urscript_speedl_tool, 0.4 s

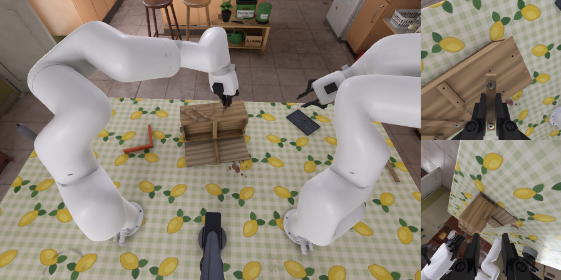R 392 580 585, -72 69 3, 45 50 -74, 30. L 66 575 581, 21 98 -1, 90 -19 -40, 12. Camera 796, 0 83 55, 100 0 0

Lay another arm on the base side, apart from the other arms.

speedl(in_tool([0.148, 0.121, -0.093, -0.37, 0.35, -0.17]), a=5) # right
rq_move(168) # right
speedl(in_tool([-0.002, 0.006, 0.039, 0.37, -0.18, 0.42]), a=5) # left
rq_move(236) # left
